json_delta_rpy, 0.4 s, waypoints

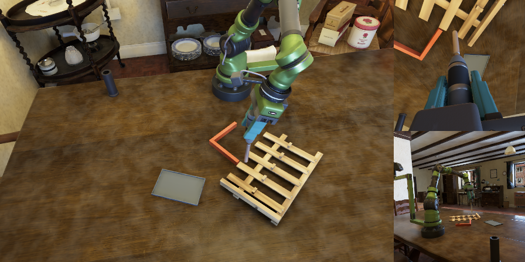R 432 -63 985, -4 -31 -95, 99 -13 0, 34. Camera 884 -242 1508, -66 6 -74, 14 99 -4

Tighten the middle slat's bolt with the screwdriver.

{"arm": {"position": {"x": 56.1, "y": 130.2, "z": -18.2}, "rotation": {"roll": 0.1, "pitch": -0.1, "yaw": 14.7}, "grip": 0.00}}
